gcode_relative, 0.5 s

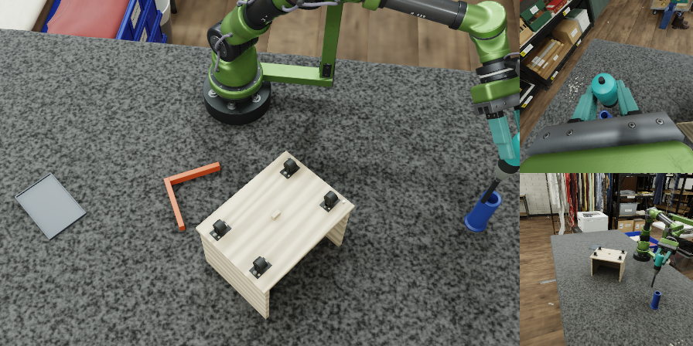R 301 548 313, 73 37 -58, 48 -88 4, 37. Camera 894 192 1108, -52 -8 -85, -13 99 -1

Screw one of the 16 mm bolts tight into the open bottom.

G91 G1 X50.4 Y-100.6 Z44.2 A-1.1 B-3.4 C-18.8 S27.3
